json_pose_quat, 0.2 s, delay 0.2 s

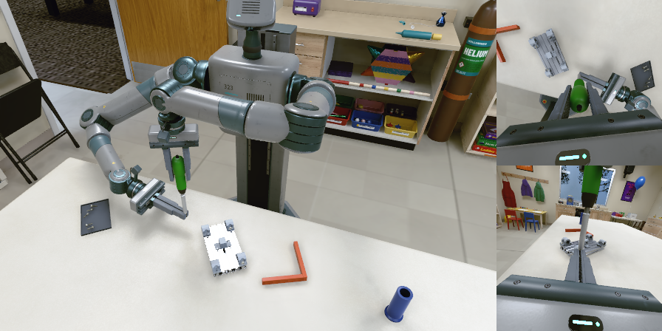R 485 -81 65, 9 98 -17, 100 -9 0, 3. L 486 -71 235, 0 -1 -100, 43 -90 1, 36. Base. Camera 1135 379 889, -73 -27 -63, -35 94 1
{"right": {"position": [0.485, -0.081, 0.065], "rotation": [0.433, -0.566, -0.516, -0.475], "gripper": 0.003}, "left": {"position": [0.486, -0.071, 0.235], "rotation": [0.004, 0.975, 0.220, 0.000], "gripper": 0.036}, "base": [0.000, 0.000, 0.000]}

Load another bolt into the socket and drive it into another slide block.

{"right": {"position": [0.485, -0.082, 0.068], "rotation": [0.437, -0.563, -0.513, -0.478], "gripper": 0.000}, "left": {"position": [0.485, -0.073, 0.235], "rotation": [0.003, 0.976, 0.219, 0.000], "gripper": 0.026}}
